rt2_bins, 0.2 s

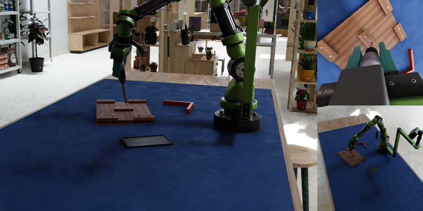R 455 -7 179, 23 -37 -90, -11 -93 36, 37. Camera -34 1545 434, 20 -95 -23, -98 -21 2

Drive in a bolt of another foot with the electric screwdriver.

0 134 114 134 156 124 129 255
